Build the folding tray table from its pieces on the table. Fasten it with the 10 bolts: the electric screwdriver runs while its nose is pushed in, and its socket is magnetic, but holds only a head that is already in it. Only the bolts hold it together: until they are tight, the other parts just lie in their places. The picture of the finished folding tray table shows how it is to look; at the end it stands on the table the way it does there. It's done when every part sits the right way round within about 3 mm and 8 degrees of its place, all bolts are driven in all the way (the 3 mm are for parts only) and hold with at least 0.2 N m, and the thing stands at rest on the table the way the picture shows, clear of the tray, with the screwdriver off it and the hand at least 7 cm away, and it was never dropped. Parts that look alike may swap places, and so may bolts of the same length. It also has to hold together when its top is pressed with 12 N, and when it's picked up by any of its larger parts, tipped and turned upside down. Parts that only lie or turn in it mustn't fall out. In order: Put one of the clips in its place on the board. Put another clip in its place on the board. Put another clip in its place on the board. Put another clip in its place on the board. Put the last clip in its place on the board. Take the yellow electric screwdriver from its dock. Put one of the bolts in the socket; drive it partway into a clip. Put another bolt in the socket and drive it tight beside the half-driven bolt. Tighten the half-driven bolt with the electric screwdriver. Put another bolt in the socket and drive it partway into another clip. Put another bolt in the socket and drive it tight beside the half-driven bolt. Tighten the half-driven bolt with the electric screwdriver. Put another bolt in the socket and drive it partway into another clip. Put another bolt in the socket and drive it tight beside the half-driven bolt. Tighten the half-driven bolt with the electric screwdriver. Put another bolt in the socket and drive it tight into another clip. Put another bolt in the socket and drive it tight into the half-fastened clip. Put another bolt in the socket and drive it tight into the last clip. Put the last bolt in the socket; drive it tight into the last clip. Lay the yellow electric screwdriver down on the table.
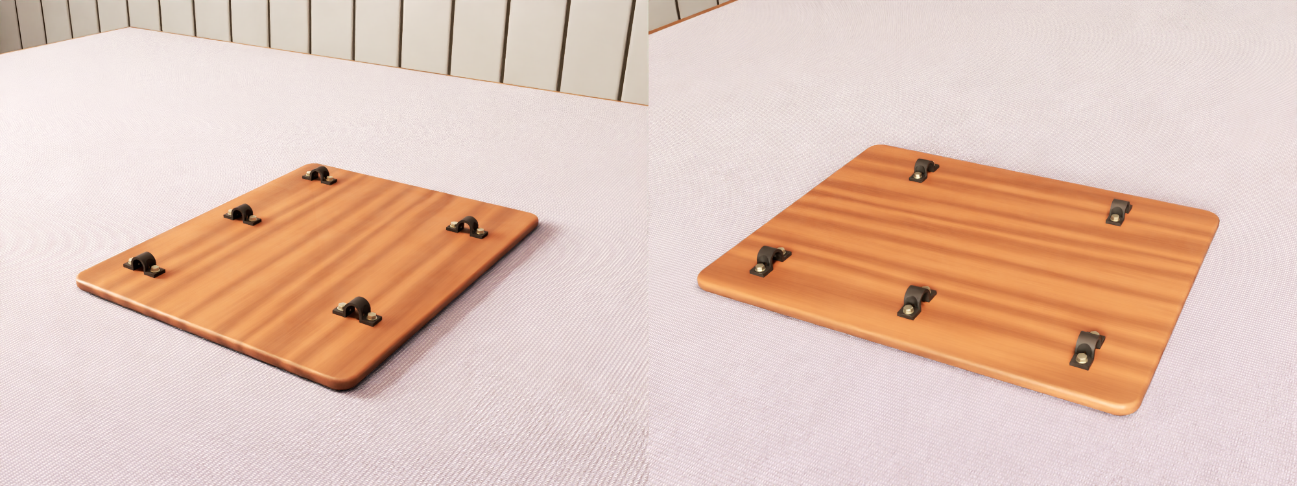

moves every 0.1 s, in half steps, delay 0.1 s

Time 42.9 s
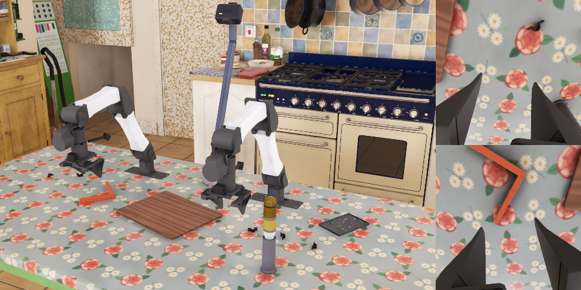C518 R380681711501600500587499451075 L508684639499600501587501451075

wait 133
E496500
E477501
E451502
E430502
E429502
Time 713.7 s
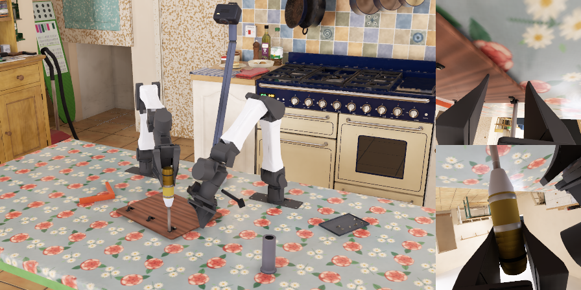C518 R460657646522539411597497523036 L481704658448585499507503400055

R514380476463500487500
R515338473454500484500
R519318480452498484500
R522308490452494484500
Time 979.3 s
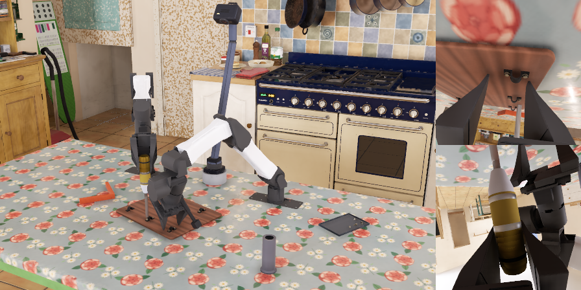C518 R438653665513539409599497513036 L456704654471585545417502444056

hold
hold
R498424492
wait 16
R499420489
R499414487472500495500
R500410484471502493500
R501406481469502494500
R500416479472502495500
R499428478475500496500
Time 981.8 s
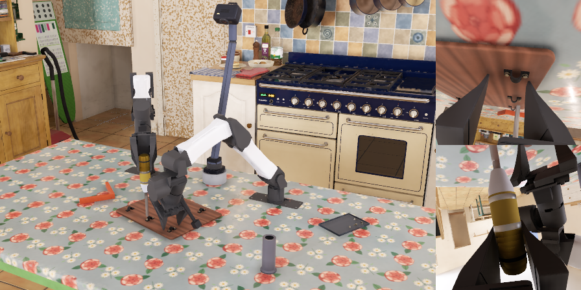C518 R438653666513539409599497513036 L456704654471585545417502444056

R499434478476500498500
R501436477
R500440475478502498500
R500446475
R499446473
R499444473478500498500
R501446474
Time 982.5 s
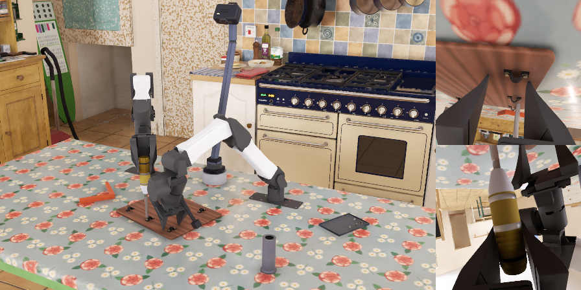C518 R438655665513540409599497513036 L456704654471585545417502444056

R501446474478500498500
R501446474
R503446473479500496500
R504446475
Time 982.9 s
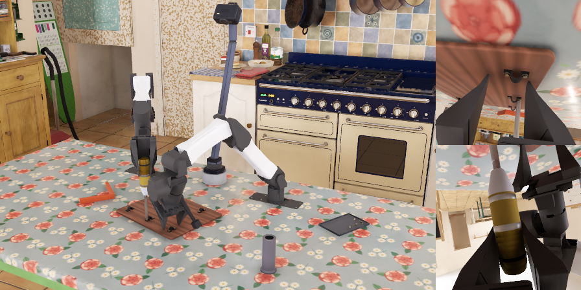C518 R438656665513541410599497513036 L456704654471585545417502444056

hold
hold
R501446474
hold
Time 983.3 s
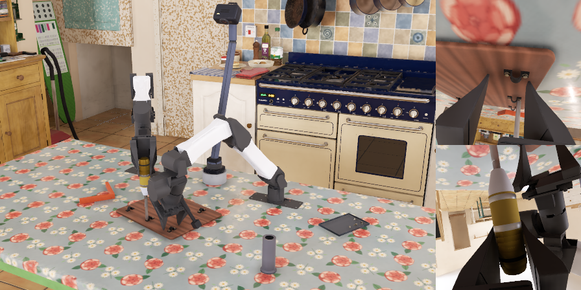C518 R438656665513541410599497513036 L456704654471585545417502444056

hold
hold
hold
hold
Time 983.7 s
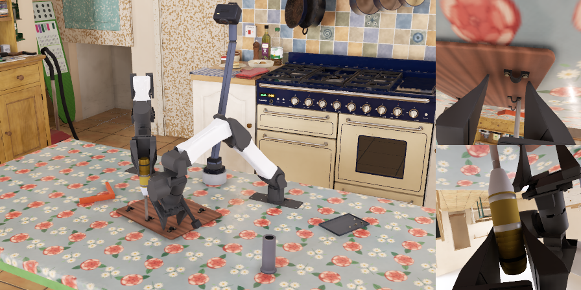C518 R438656665513541410599497513036 L456704654471585545417502444056

hold
hold
hold
hold
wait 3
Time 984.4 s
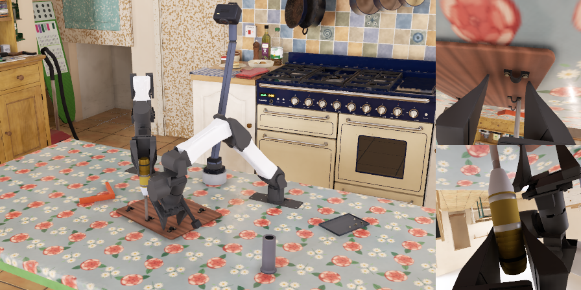C518 R438656665513541410599497513036 L456704654471585545417502444056

hold
hold
R502436478477500497500
R500420484473502497500
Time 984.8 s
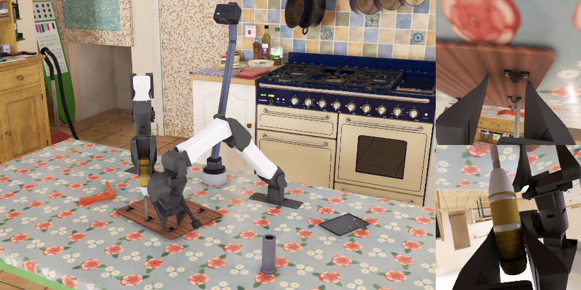C518 R438656665513541410599497513036 L456704654471585545417502444056

R499406487469502494500
R498400485468502493500
R504396486
R503396485467502494500
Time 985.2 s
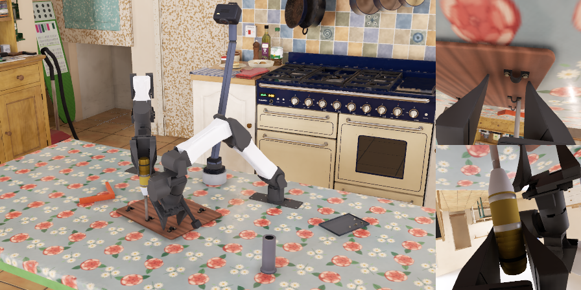C518 R438655665513541410599497513036 L456704654471585545417502444056

R500406484469502494500
R498424480472500495500
R500434479475500496500
R503438477477500497500
R503440477
R501444477
R500446475
R504450475480500497500
R504450475
hold
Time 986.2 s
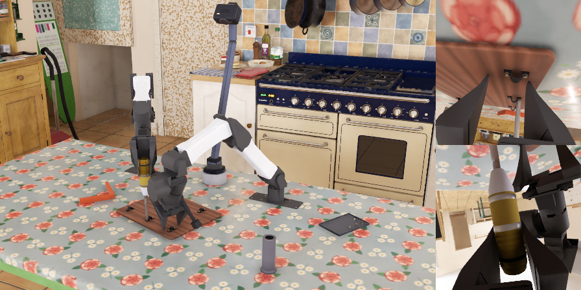C518 R438656665513541410599497513036 L456704654471585545417502444056

hold
hold
hold
hold
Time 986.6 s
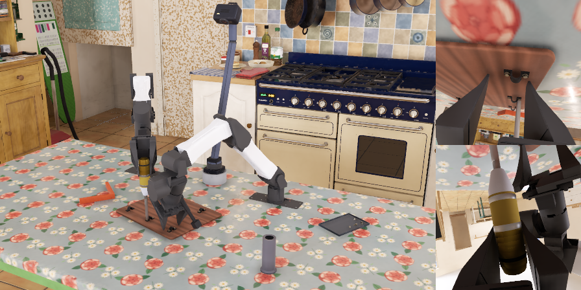C518 R438656665513541410599496512036 L456704654471585545417502444056

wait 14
R502446476
R501426481475500496500
R498408488470502496500
R501404490469502494500
hold
hold
R499412489
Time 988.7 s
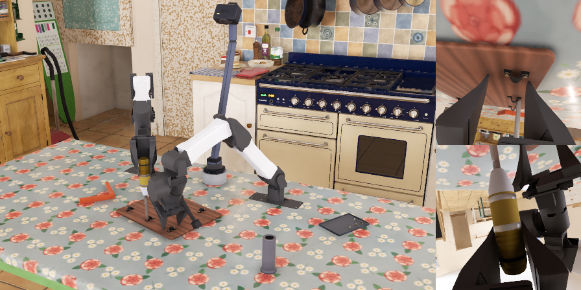C518 R438655665512540409599496512036 L456704654471585545417502444056

R501422486472500495500
R502434483475500496500
R503438480477500497500
R504440479
R502444478
R501446477
R503448477480500497500
R501452477
hold
R502450476
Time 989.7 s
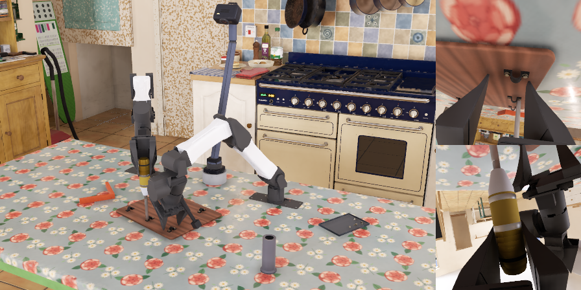C518 R438656665512541410599496512036 L456704654471585545417502444056

hold
hold
hold
hold
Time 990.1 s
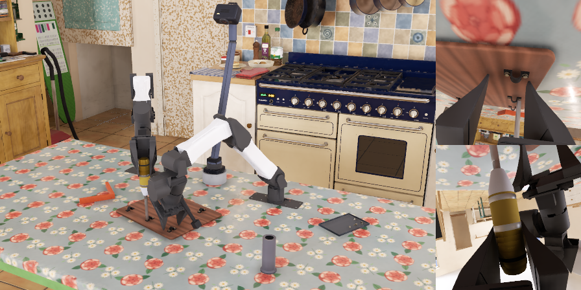C518 R438656665512541409599496512036 L456704654471585545417502444056

hold
hold
hold
hold
